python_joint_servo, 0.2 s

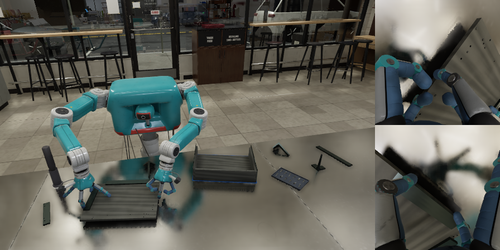R joints 89 47 -91 60 101 -78 -141, 605 -296 41, -1 -4 -100, -99 17 0, 82, tips 0 -48 123, 96 0 108, 0 48 123, -97 0 108. L joints 84 18 -68 47 -100 61 31, 659 16 36, 31 -31 -90, 92 -16 37, 6, tips 0 0 123, 19 0 91, 0 -19 91, -19 0 91. Torso joints 332. Base. Camera 1491 4 793, -88 16 -45, 19 98 -3
right.servo_j([1.560, 0.813, -1.591, 1.041, 1.768, -1.354, -2.452])
right.gripper.move(0.082)
right.move_thumb(0.000, -0.048, 0.123)
right.move_index(0.096, 0.000, 0.108)
right.move_middle(0.000, 0.048, 0.123)
right.move_ring(-0.097, 0.000, 0.108)
left.servo_j([1.468, 0.311, -1.189, 0.813, -1.741, 1.057, 0.550])
left.gripper.move(0.006)
left.move_thumb(0.000, 0.000, 0.123)
left.move_index(0.019, 0.000, 0.091)
left.move_middle(0.000, -0.019, 0.091)
left.move_ring(-0.019, 0.000, 0.091)
torso.move(0.332)
base.move(0.000, 0.000, 0.000)

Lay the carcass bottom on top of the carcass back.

right.servo_j([1.567, 0.796, -1.579, 1.045, 1.783, -1.340, -2.436])
right.gripper.move(0.084)
right.move_thumb(0.000, -0.050, 0.123)
right.move_middle(0.000, 0.047, 0.123)
left.servo_j([1.471, 0.292, -1.180, 0.825, -1.725, 1.044, 0.548])
left.gripper.move(0.008)
left.move_thumb(0.000, 0.001, 0.125)
